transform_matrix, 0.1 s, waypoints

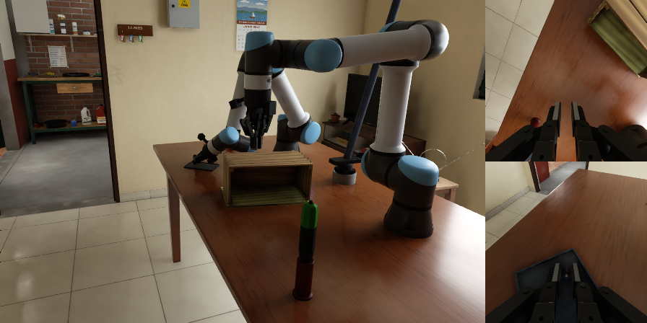R 557 -409 27, 34 -72 -60, -91 -42 0, 15. L 558 280 301, -1 0 -100, -87 -49 1, 14. Camera 963 1176 561, -36 -88 -31, -93 37 2
right matrix: 0.257 -0.905 0.338 0.557 -0.543 -0.425 -0.725 -0.409 0.800 0.003 -0.601 0.027; gripper: 0.015
left matrix: 0.489 -0.872 -0.008 0.558 -0.872 -0.489 0.000 0.280 -0.004 0.007 -1.000 0.301; gripper: 0.014

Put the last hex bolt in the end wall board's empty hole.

right matrix: 0.267 -0.900 0.345 0.557 -0.544 -0.436 -0.717 -0.409 0.796 0.004 -0.606 0.026; gripper: 0.008
left matrix: 0.482 -0.876 -0.010 0.558 -0.876 -0.482 0.001 0.280 -0.006 0.009 -1.000 0.301
